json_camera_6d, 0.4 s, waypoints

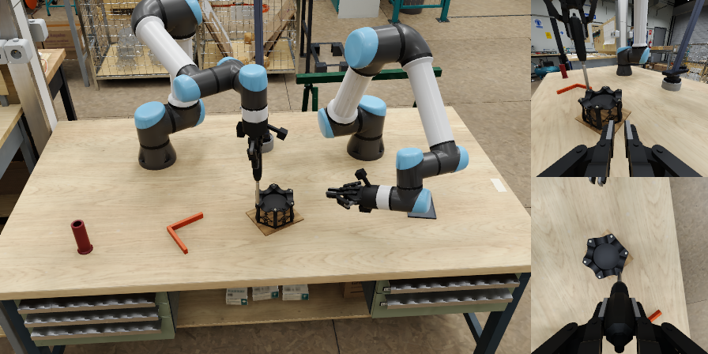R -28 -57 1541, 2 79 62, -19 61 -77, 28. L 224 52 1627, -87 -7 49, 45 -53 72, 13. Camera 1168, -1 -79 -61
{"right": {"position": [-0.028, -0.057, 1.541], "rotation": [0.982, 0.102, -0.159, -0.188, 0.608, -0.772], "gripper": 0.028}, "left": {"position": [0.224, 0.052, 1.627], "rotation": [-0.211, -0.842, -0.496, 0.451, -0.534, 0.715], "gripper": 0.013}}

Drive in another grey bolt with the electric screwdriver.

{"right": {"position": [-0.028, -0.055, 1.543], "rotation": [0.982, 0.103, -0.158, -0.188, 0.608, -0.772], "gripper": 0.014}, "left": {"position": [0.224, 0.052, 1.627], "rotation": [-0.212, -0.843, -0.495, 0.451, -0.534, 0.715], "gripper": 0.013}}
